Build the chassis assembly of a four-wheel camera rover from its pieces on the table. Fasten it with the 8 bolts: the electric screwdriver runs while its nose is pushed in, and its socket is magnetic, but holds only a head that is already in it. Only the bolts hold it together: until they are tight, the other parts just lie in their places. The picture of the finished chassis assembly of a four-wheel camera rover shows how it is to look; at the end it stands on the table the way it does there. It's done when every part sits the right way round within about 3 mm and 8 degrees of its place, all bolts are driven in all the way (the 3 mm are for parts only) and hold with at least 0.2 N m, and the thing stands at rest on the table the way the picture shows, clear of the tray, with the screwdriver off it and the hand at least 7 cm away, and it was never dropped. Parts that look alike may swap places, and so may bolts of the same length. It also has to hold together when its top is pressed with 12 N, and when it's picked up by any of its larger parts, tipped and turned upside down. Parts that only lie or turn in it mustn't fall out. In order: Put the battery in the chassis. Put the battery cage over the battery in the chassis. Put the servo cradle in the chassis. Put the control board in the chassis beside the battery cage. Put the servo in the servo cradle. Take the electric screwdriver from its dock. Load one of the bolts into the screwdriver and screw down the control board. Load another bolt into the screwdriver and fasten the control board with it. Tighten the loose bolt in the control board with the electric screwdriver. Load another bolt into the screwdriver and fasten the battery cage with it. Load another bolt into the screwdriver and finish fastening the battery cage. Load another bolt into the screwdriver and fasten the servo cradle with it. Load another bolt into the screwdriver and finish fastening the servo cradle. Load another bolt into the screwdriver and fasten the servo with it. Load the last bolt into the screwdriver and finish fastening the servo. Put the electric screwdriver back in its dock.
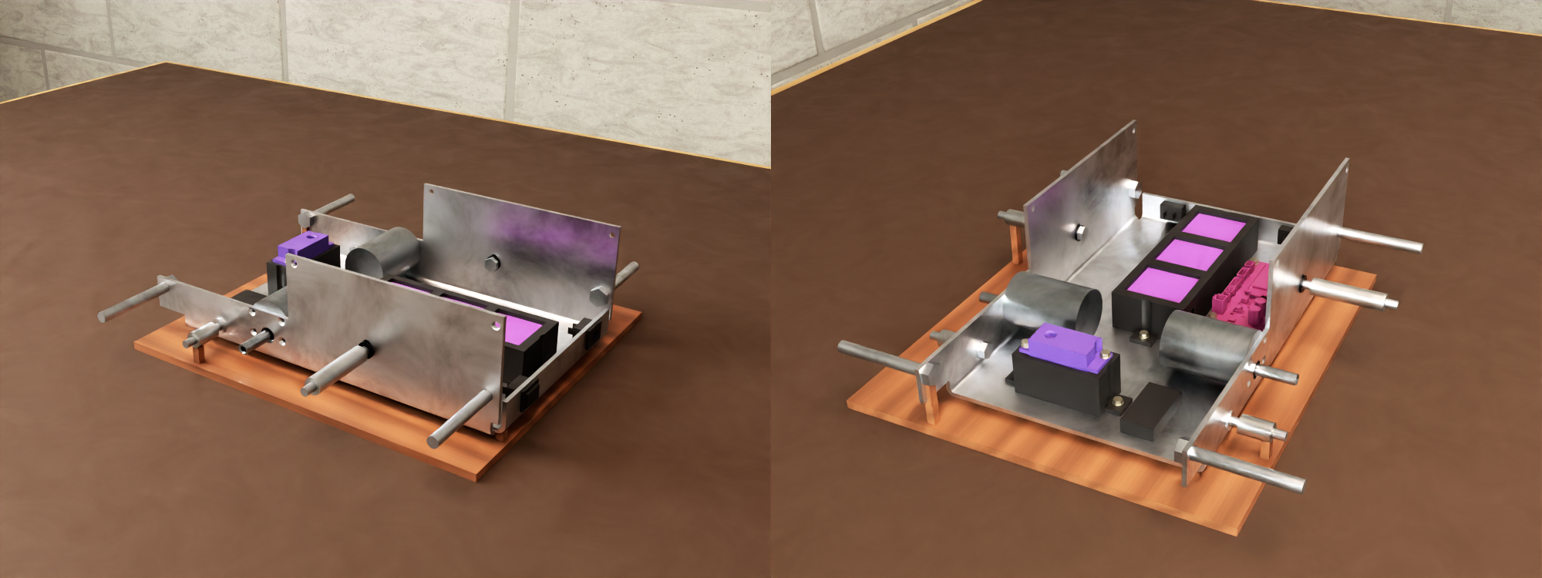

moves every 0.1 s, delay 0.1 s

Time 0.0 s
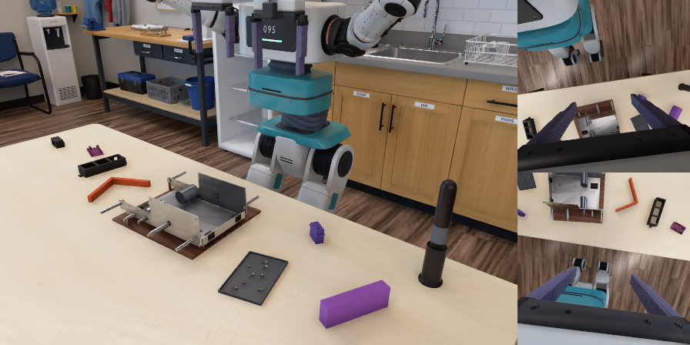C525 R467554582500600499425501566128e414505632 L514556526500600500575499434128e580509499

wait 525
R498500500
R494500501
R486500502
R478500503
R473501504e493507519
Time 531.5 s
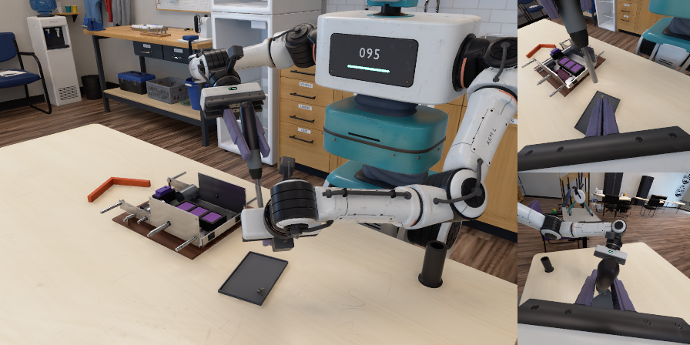C525 R503578438536549421409501459029e460561563 L507619429489566574598495519002e582585406

R505499497 L501490503504497497500
L499491504
L499493503500500499500
L499495501
hold
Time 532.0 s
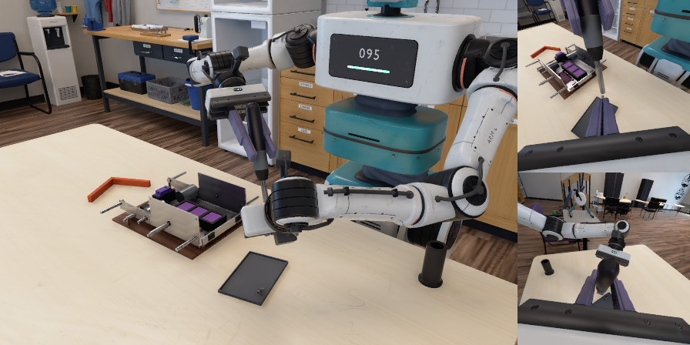C525 R503578437536549421409501459029e460562562 L506616430489565575598492520002e582584406

L500499500
hold
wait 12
L500498501
L501497501499500500500e502496496
L501497500
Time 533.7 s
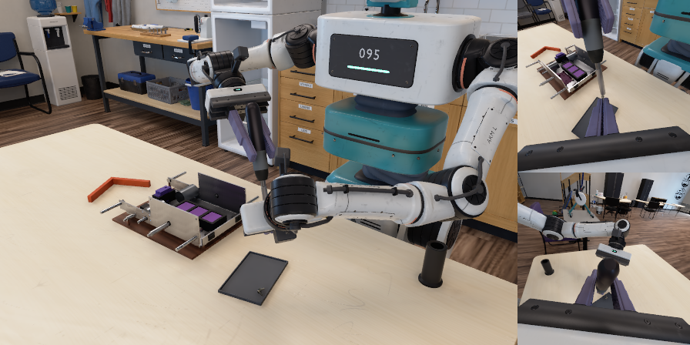C525 R503578437536549421409501459029e460561562 L506615430489566575598492520002e582583405

L501497500499501500500e502495495
L500497501
L500497501499500499500
L500497501e501497497
L500497501500500500500
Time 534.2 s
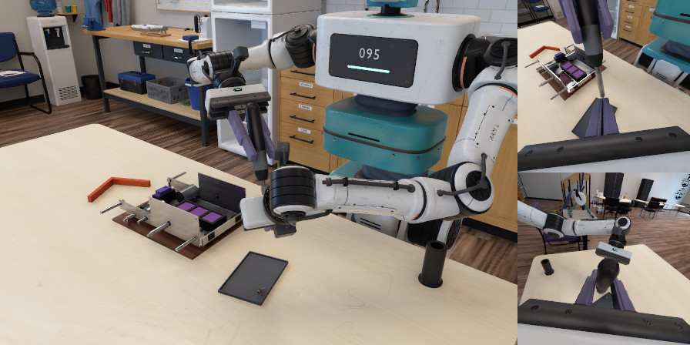C525 R503578437536549421409501459029e460562562 L507613430490567574598492520002e583581403

hold
L500499501
hold
R500499500
L500499500
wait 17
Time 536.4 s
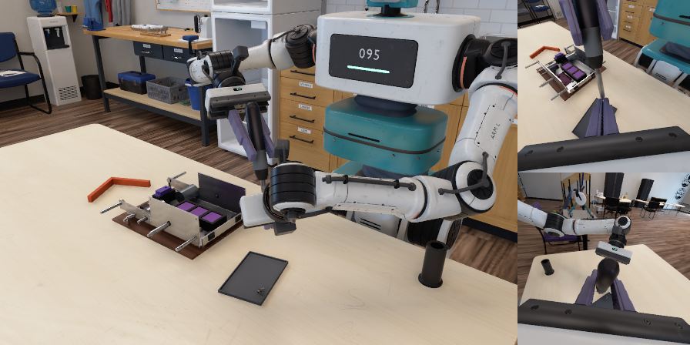C525 R503578437536549421409501459029e460562562 L507613430490567574598492520002e583581403

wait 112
L500500500500500500514
L500500501500500500508
hold
hold
hold
hold
hold
